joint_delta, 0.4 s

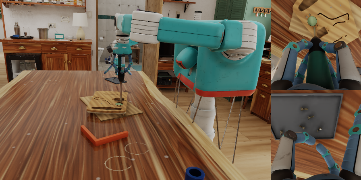R joints 39 85 -53 86 -91 72 -68, 414 -569 795, -1 -3 -100, -21 -98 3, 7, tips 0 -10 111, 93 0 111, 0 10 111, -96 0 109. L joints 95 24 -71 90 -86 89 89, 418 -21 951, 0 -5 -100, 100 7 0, 20, tips 0 17 122, 17 0 122, 0 -16 122, -18 0 122. Torso joints 393. Base. Camera 477 953 1166, -12 -95 -30, -99 12 5

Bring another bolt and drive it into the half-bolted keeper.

R503474496465495493466501t500500500i503500497m500500500r500500500 L501500501500501501500485t502476485i465493474m508537471r535498470 B500500500
